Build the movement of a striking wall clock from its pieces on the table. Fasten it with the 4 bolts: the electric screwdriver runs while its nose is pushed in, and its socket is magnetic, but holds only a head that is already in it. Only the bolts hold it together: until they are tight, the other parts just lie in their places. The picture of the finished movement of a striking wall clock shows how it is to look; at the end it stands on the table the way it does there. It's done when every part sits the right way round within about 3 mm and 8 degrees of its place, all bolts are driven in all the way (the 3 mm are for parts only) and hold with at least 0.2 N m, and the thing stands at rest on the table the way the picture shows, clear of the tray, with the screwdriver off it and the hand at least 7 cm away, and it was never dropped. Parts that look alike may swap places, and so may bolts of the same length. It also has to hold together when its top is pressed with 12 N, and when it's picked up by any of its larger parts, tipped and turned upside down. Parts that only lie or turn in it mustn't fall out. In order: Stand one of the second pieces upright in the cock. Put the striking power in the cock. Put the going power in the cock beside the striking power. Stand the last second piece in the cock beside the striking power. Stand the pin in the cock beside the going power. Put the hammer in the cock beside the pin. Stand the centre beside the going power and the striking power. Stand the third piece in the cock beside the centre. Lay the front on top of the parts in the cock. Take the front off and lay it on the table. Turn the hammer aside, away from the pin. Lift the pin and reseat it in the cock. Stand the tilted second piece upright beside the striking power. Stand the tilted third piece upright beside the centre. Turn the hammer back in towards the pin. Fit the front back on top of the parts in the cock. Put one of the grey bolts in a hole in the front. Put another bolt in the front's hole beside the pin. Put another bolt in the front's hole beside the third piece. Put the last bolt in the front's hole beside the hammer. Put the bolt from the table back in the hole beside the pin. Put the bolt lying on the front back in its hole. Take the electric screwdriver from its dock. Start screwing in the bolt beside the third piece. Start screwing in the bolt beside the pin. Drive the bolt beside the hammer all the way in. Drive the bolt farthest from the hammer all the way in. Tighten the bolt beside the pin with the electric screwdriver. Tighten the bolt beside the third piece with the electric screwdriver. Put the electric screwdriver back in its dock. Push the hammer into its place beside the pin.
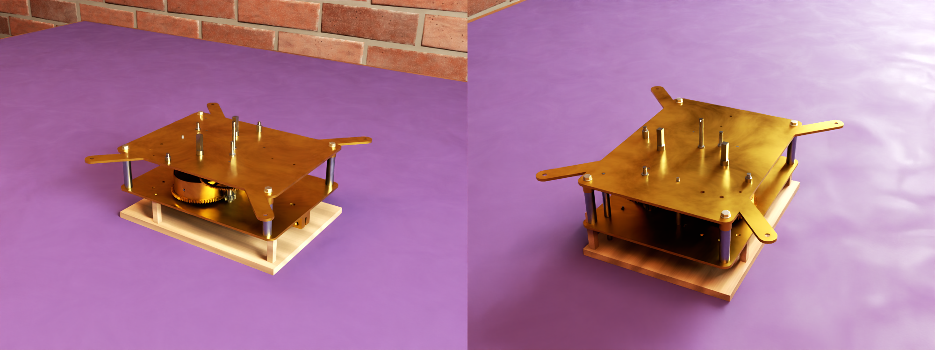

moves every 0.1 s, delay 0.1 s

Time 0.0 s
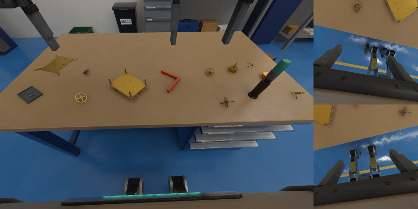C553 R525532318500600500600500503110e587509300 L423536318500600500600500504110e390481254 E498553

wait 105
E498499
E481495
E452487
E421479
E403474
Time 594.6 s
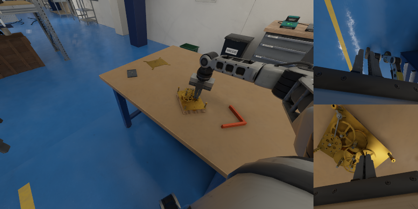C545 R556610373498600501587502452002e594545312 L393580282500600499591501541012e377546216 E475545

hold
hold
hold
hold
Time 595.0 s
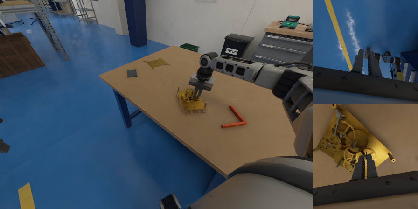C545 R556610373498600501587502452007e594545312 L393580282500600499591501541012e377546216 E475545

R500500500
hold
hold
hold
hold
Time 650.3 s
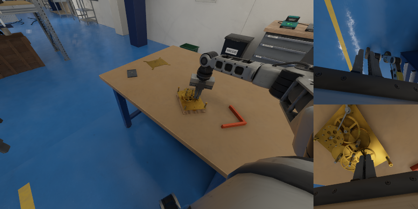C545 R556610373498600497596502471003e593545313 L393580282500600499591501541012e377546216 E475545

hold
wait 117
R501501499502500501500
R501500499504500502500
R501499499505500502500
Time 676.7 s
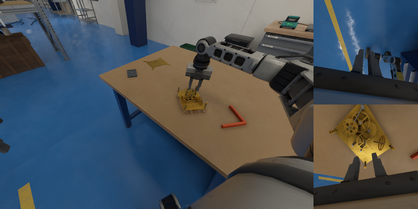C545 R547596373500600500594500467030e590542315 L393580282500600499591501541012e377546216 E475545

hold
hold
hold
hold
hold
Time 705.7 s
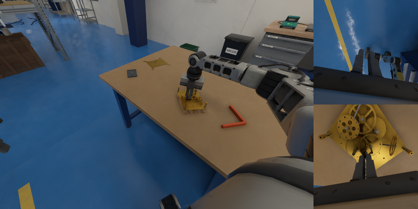C545 R545610374500600500592500460004e586548316 L393580282500600499591501541012e377546216 E475545

R500501500500500500515
R500501500500500500510
hold
hold
hold
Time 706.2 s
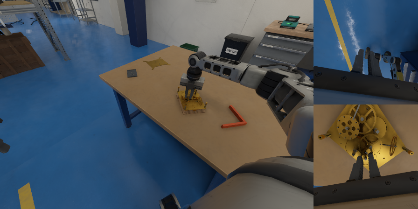C545 R545610374500600499592500460014e586548316 L393580282500600499591501541012e377546216 E475545

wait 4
R501494500
R501486500
R500479500
R499476499
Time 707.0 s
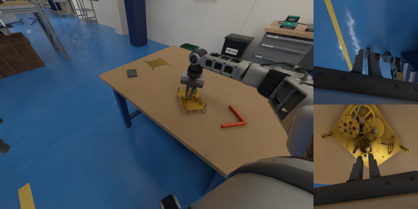C545 R545606374500600500592500460014e587547316 L393580282500600499591501541012e377546216 E475545

R499474499e504488501
R500472499
R500480499
hold
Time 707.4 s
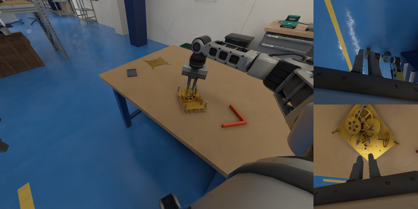C545 R545594373500600500592500460014e588541316 L393579282500600499591501541012e377546216 E475545

R500500500
hold
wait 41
R501501501500500500508
R507505506500501500500
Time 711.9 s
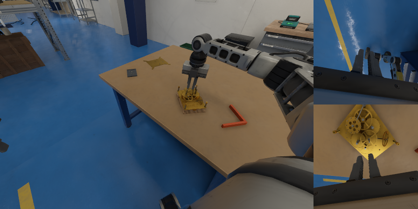C545 R545593373500600500592500460014e588541316 L393579282500600499591501541012e377546216 E475545

R513509510501502501509
R515511511501502501500
R514509510500503500500
R507505506
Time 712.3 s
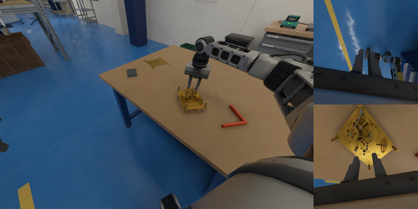C545 R549597377499600500591501458030e588541316 L393579282500600499591501541012e377546216 E475545

hold
hold
R500500500
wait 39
R500501500500500500482
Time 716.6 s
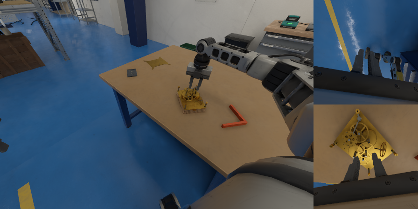C545 R551598378500600500590500456030e588542316 L393579282500600499591501541012e377546216 E475545

R500505500501502500500
R499510500501504500484
R500514500
R500517501500502500500
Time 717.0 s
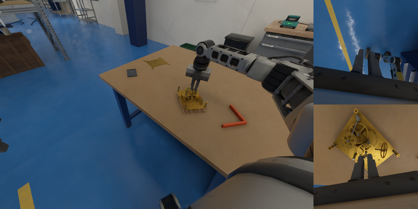C545 R551601378500600501588501453010e588543316 L393579282500600499591501541012e377546216 E475545

R501518500
R500518500
R499511500
R499504500
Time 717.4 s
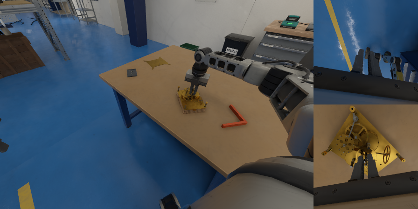C545 R551608378500600501588501452010e587545316 L393579282500600499591501541012e377546216 E475545

hold
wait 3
R501501499
R501503499
R501504499
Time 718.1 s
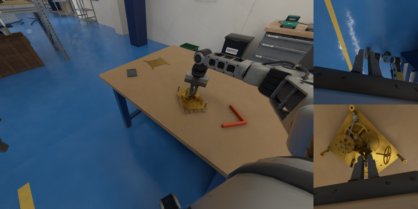C545 R551609378500600501588501452010e587546316 L393579282500600499591501541012e377546216 E475545

hold
hold
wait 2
R500500500500500500497
hold
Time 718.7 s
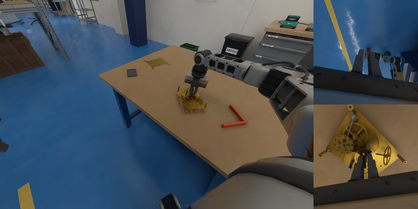C545 R551610378500600501588501452010e587546316 L393579282500600499591501541012e377546216 E475545

hold
hold
R500500500500500500497
hold
hold
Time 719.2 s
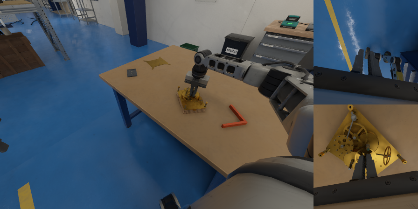C545 R551610378500600501588501452006e587546316 L393579282500600499591501541012e377546216 E475545

R500500500500500500506
hold
hold
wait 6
R500500500500500500490
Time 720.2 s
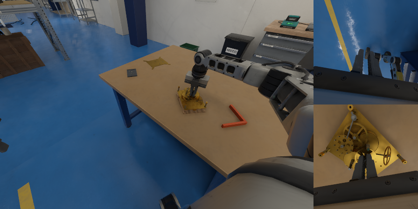C545 R551610378500600501588501452006e587546316 L393579282500600499591501541012e377546216 E475545

hold
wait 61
R500499500500498500500
R500499500500497499500
R500499500500496499500
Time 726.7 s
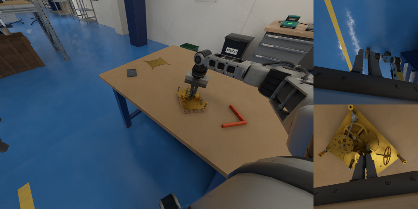C545 R551610378500600501588501453006e587546316 L393579282500600499591501541012e377546216 E475545

R500500499499496499500
R500500500499496499500
R500501500499496499500
hold
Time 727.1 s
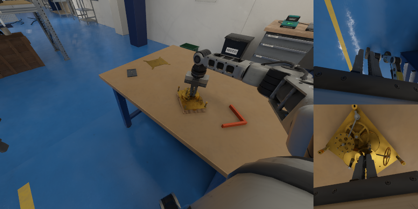C545 R551610378501600500591499459006e587546316 L393579282500600499591501541012e377546216 E475545

hold
hold
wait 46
R501500500500500500515
R501500500500500500509
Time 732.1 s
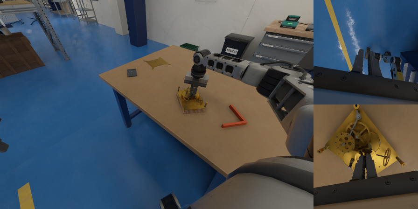C545 R551610378501600500592499460006e586546316 L393579282500600499591501541012e377546216 E475545

R500500500
hold
hold
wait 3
R499497500
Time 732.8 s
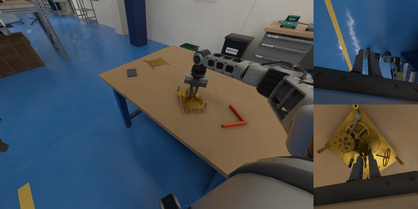C545 R552610378501600500592499460015e586546316 L393579282500600499591501541012e377546216 E475545

R499489499
R499482499
R500479500
R500477500
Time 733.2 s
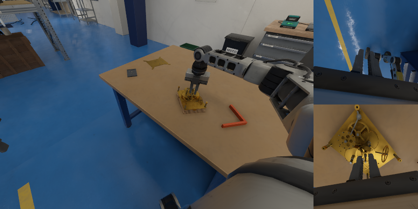C545 R551604378501600500592499460015e587545316 L393579282500600499591501541012e377546216 E475545

R501473500
R501477500
R501488500
hold
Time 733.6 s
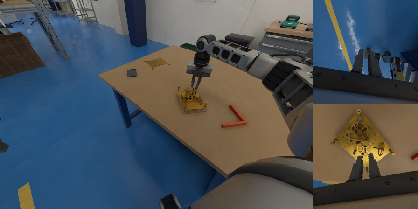C545 R551594378501600500592499460015e588542316 L393579282500600499591501541012e377546216 E475545

hold
hold
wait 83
R499495501e499494501
R498485501
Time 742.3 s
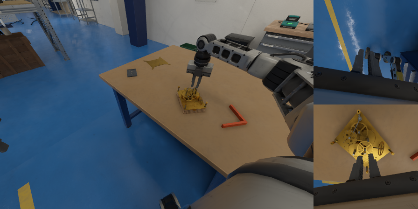C545 R552594378501600500592499460015e588541316 L393579282500600499591501541012e377546216 E475545

R499478501
R500477500
R500482500
R500492499
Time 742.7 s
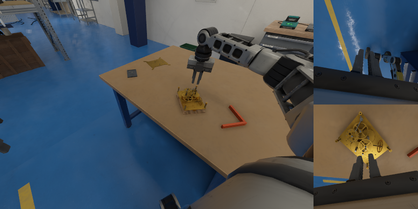C545 R551587378501600500592499460015e588539317 L393580282500600499591501541012e377546216 E475545

hold
hold
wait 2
R501500500 L500500501 B500500496
R507500498500501500500 L503500505500501500500 B502500485
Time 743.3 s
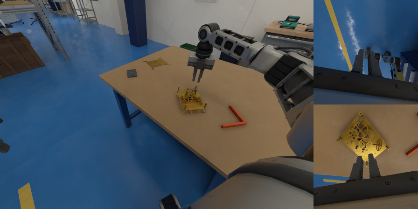C545 R551585378501600500592499460015e588538317 L393580282500600499591501541012e377546216 E475545

R519500495500504500500 L508500513500504500500 B504500468
R531501491500506500500 L514500522500506500500 B505500451
R535501488500506500500 L516500524500506500500 B506500440
R530500488500505500500 L515499520500505500500 B507499437
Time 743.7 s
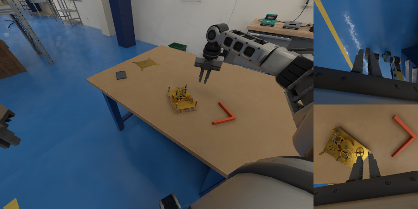C545 R561585375502600500589498454015e591538315 L397580289500600499594500535012e379547218 E475545

R518499493499503500500 L509500513500504500500 B507499439
R505500498 L502501504500501500500 B506500447
R492500503500499500500 L495500494500498500500 B504500460
R478499507500496500500 L489500484501496500500 B502500477
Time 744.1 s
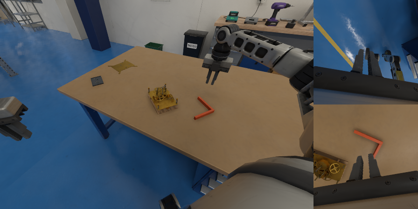C545 R567585373501600499587498451015e597537310 L399580293500600499595501532012e380548226 E475545

R467499511500494500500 L486500477501494500500
R465500512500494499500 L485500476500494500500
R473500509500495499500 L488500481500495500500
R486500505 L494500490
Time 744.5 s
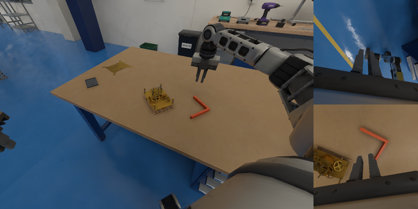C545 R554585377502600499591498459015e591539315 L394580284500600499592501540012e378547219 E475545

R495500502 L498500496
hold
hold
hold
hold
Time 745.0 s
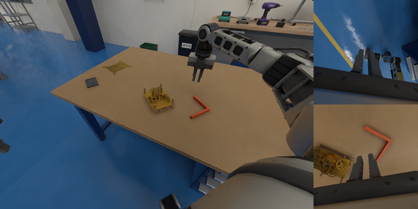C545 R551585378502600499592498460015e587539317 L393580282500600500591500541012e377547216 E475545

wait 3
R497503500501497504500
R492507499503492509500
R489510498504490513500
R487510498505489514500
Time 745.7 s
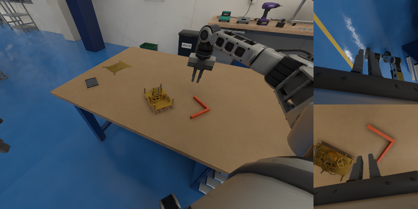C545 R550587378496600501594505465015e589540316 L393580282500600500591500541012e377547216 E475545

R488510498505489514500
R488509497506489513500
R489509497507489513500
R489509497507489513500
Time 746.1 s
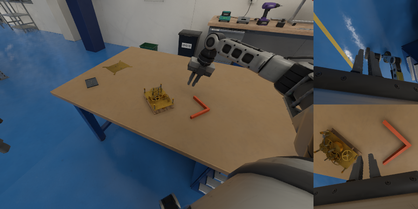C545 R545591377477597506595524480015e595542311 L393580282500600500591500541012e377547216 E475545

R488509497507490513500
R488508496508490513503
R488509496509490513500
R488509497509491513496
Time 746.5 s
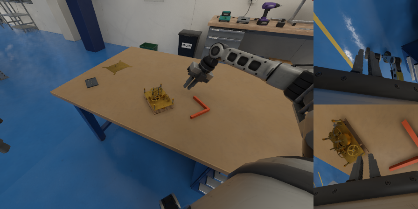C545 R539595375455589512589545501017e600544307 L393580282500600500591500541012e377547216 E475545

R488509497510491513500
R488508497510491513500
R489508497511492512500
R490508498511492512500
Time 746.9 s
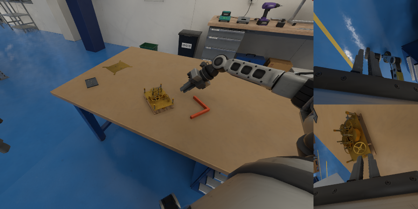C545 R534599374437576516577560521013e603547303 L393580282500600500591500541012e377547216 E475545

R491508497511493511500
R491508497510494510500
R493505497507496507500
hold
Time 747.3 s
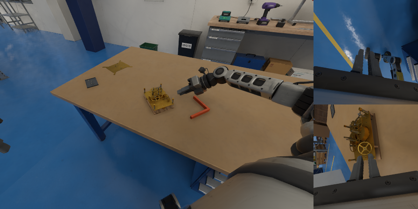C545 R530602373425563520565566537013e604552300 L393580282500600500591500541012e377547216 E475545

hold
hold
hold
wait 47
R496502500
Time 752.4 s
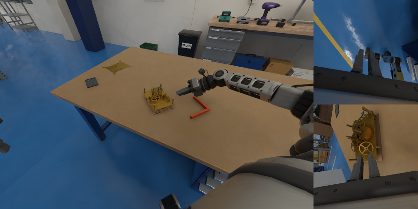C545 R529603372422559520561567541013e604552299 L393580282500600500591500541012e377547216 E475545

R486510502
R478517504500501501500e486512509
R478517505
R482513504
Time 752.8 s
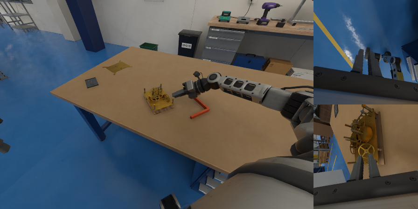C545 R522608374421558521561568541013e601556301 L393580282500600500591500541012e377547216 E475545

R488510503
R491508503
R492507503
R492506502
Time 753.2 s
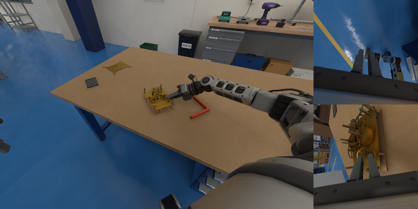C545 R517612375421558521561568541013e596560304 L393580282500600500591500541012e377547216 E475545

hold
hold
R500500500500501500487
hold
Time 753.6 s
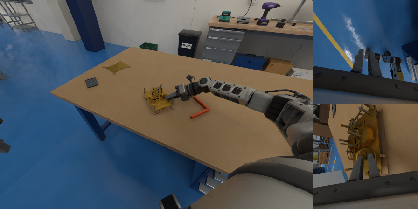C545 R515613376421558521561568541013e594561305 L393580282500600500591500541012e377547216 E475545

hold
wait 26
R501499500
R502497500
R503494499
